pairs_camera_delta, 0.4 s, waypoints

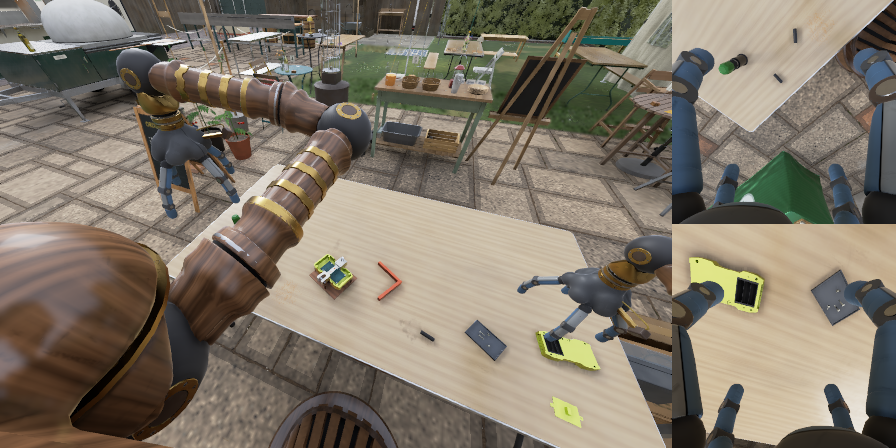R 668 261 677, 0 70 72, -70 -52 50, 178, tips 0 -99 179, 99 0 179, 0 99 179, -99 0 179. L -381 -102 654, 0 70 72, 92 27 -27, 195, tips 0 110 179, 110 0 179, 0 -110 179, -110 0 179. Base. Head 23 46. Camera 1640, 0 -70 -72

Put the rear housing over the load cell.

R: position x=+63 y=+61 z=+30 rotation rx=+0.2 ry=+5.7 rz=+5.3 grip=-22 thumb thumb_x=+0 thumb_y=+12 thumb_z=+1 index index_x=-16 index_y=+0 index_z=+2 middle middle_x=+0 middle_y=-16 middle_z=+2 ring ring_x=+16 ring_y=+0 ring_z=+2 | L: position x=+0 y=+0 z=+0 | base forward=+0 left=+0 turn_left=+0.0 | head pan=-0.1 tilt=+0.0
